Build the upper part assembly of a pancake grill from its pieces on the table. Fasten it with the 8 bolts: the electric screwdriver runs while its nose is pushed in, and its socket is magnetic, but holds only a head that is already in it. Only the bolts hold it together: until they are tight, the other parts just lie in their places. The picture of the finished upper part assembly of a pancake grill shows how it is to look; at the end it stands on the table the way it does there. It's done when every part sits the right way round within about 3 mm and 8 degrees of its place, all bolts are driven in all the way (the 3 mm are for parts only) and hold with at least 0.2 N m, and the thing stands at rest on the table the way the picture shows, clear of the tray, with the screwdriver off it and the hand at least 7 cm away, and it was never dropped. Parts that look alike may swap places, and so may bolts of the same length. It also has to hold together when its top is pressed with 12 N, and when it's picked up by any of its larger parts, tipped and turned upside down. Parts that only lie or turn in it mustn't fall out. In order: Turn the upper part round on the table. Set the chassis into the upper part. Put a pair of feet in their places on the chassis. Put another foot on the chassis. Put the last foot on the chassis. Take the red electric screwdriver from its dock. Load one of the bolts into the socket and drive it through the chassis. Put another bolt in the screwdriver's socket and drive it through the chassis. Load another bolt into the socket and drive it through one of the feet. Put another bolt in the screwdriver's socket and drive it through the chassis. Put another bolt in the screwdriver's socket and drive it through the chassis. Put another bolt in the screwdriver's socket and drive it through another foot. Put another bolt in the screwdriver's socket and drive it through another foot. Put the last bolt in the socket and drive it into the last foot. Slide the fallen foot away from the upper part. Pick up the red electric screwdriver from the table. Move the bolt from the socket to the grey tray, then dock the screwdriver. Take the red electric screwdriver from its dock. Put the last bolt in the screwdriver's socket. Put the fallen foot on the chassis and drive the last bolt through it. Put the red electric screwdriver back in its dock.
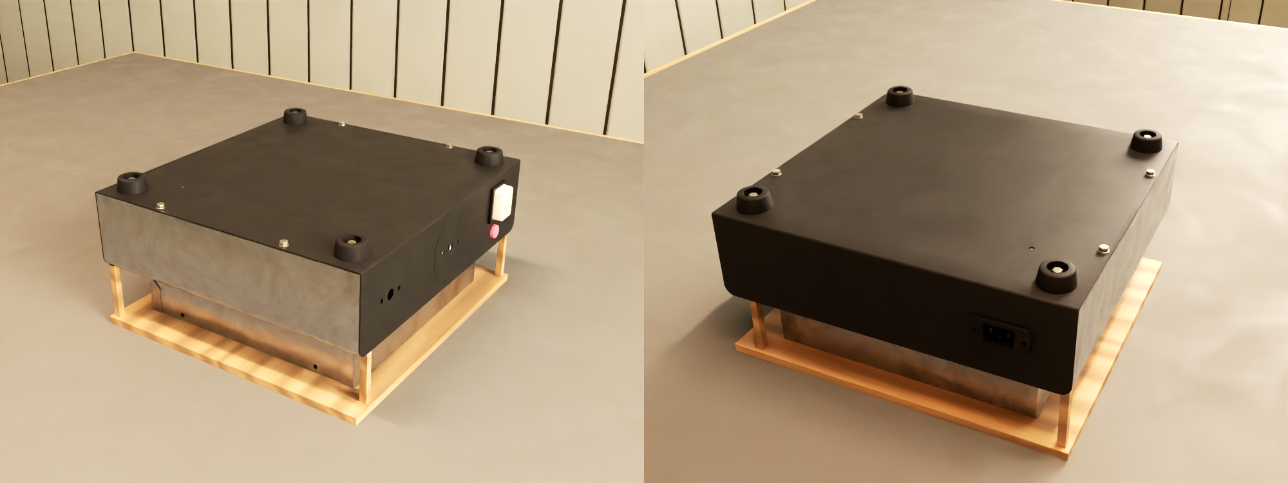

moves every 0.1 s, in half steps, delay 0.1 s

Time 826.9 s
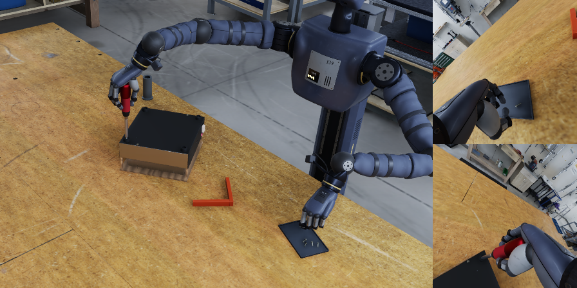C533 R439725641502600504407504462021t515526624i524563625m506562625r490543556l478542551e495690721 L590783569500600501566499575002t517465606i518440608m506457574r490460566l479461560e686739602

R502500501
hold
hold
hold
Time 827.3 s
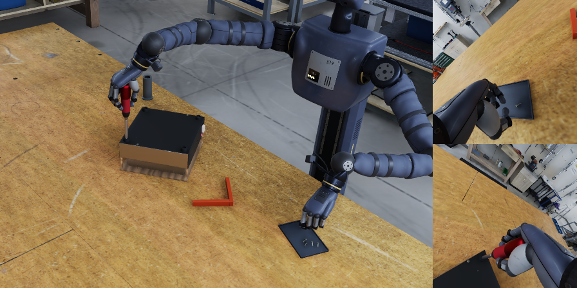C533 R439726641502600504407503462021t515526624i524563625m506562625r490543556l478542551e495691721 L590783569500600501566500575002t517465606i518440608m506457574r490460566l479461560e686739602

hold
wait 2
R497500497
R495500495
R502500499
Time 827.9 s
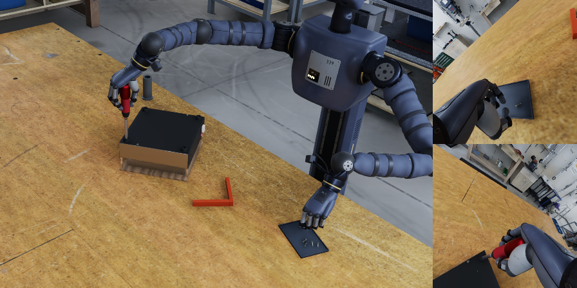C533 R439726641502600504407504462021t515526624i524563625m506562625r490543556l478542551e495691720 L590783569500600501566500575002t517465606i518440608m506457574r490460566l479461560e686739602

R511500505m500494498
R502500507 L500500500
R491502504t503521494
R495502496
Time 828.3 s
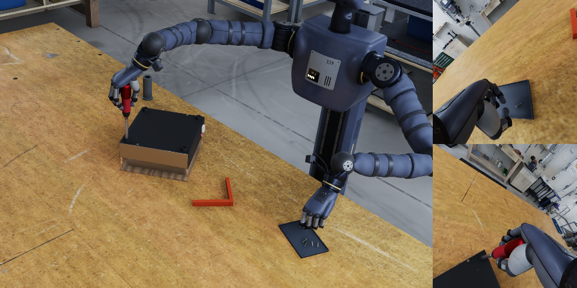C533 R439726641502600504407503462021t515526624i524563625m506563625r490543556l478542551e495691721 L590783569500600501566500575002t517465606i518440608m506457574r490460566l479461560e686739602

R507502491
R507502496
R501502502
R496502505
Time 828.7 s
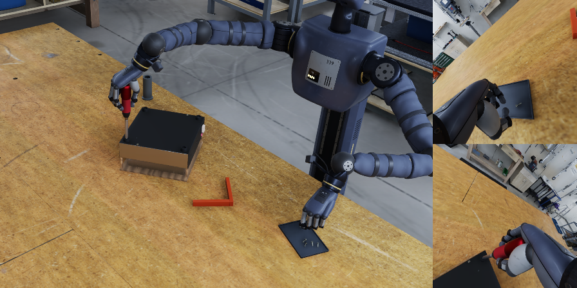C533 R440726641502600504407503462021t514526624i524563625m506563625r490543556l478542551e495691720 L590783568500600501566500575002t517465606i518440608m506457574r490460566l479461560e686739602

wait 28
Rm500493497
hold
hold
hold
hold
hold
hold
hold
hold
hold
hold
hold
hold
hold
hold
hold
hold
hold
hold
hold
hold
hold
